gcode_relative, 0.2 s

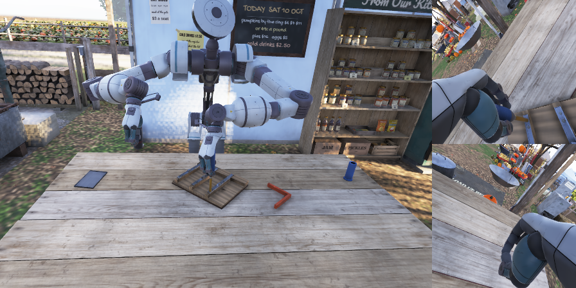R 627 -361 255, 0 0 -100, 99 -17 0, 0, tips 24 51 134, 28 65 135, 9 55 83. L 685 -27 156, -3 21 -98, -92 38 11, 21, tips 21 -31 153, 34 -74 154, 8 -72 154. Base. Camera 1658 -118 750, -90 10 -43, 9 100 5

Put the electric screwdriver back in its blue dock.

T2 G91 G1 X-0.1 Y-0.1 Z2.3 A-0.1 B0.3 C-3.5 S6.4
